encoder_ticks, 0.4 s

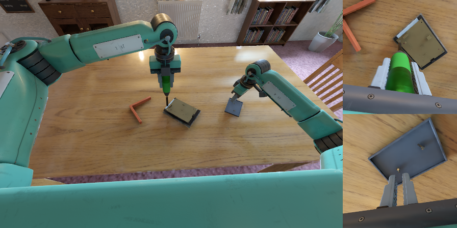R joints 43 52 -40 95 -116 94 172, 607 -384 31, 9 7 -99, -60 80 0, 11. L joints 92 18 -85 95 -88 95 -102, 560 -6 202, 0 -1 -100, 1 -100 1, 35. Torso joints 562. Base. Head -3 54. Camera 129 -6 583, 58 -3 -81, -5 -100 0
2533,2637,1588,3132,732,3115,4006,11,3090,2248,1086,3130,1045,3133,891,35,562,0,0,2048,2013,2663

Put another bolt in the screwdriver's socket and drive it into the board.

2529,2633,1580,3127,722,3109,3996,11,3091,2248,1086,3130,1046,3134,891,0,563,0,0,2048,2013,2663
